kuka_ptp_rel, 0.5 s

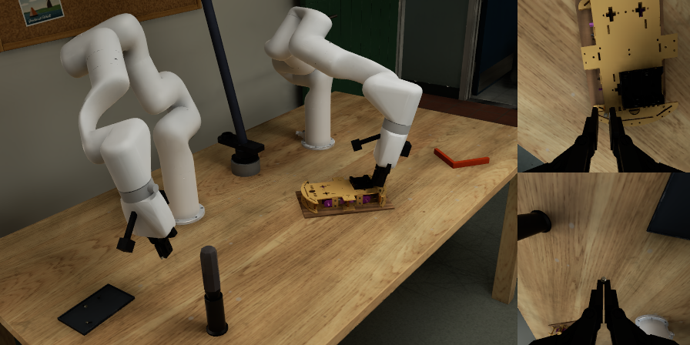R joints 26 -23 -75 139 -14 54 36, 327 -596 136, 9 20 -98, -95 -27 -14, 2. L joints 87 51 -76 109 63 80 30, 489 60 96, -19 -18 -97, -66 75 -1, 15. Camera 1227 -1187 815, -63 64 -44, 73 68 -6

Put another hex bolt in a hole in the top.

R: PTP_REL {A1 0.70, A2 -8.64, A3 11.36, A4 2.55, A5 -3.78, A6 0.39, A7 -5.01}
R: GRIP(0.0)
L: PTP_REL {A1 -9.32, A2 -2.10, A3 5.21, A4 -6.32, A5 2.06, A6 7.21, A7 -2.20}
L: GRIP(12.8)
